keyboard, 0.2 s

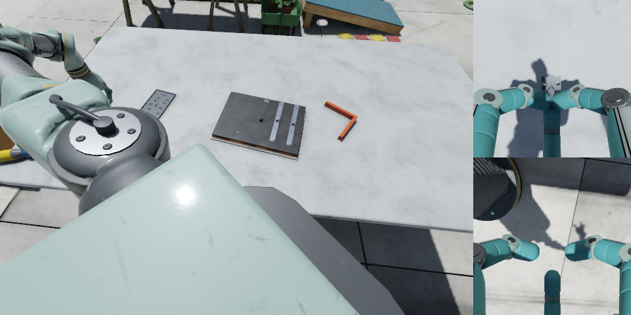R 499 347 -99, 0 100 -1, 87 0 -49, 30, tips 0 -23 133, 20 12 133, -20 12 132. L -486 566 560, 0 100 0, 22 0 98, 0, tips 0 8 132, 7 -5 132, -5 -3 131. Base. Head 50 59. Camera 1375, 0 85 52, 100 0 0

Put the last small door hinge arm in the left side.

R> x1 L> r1
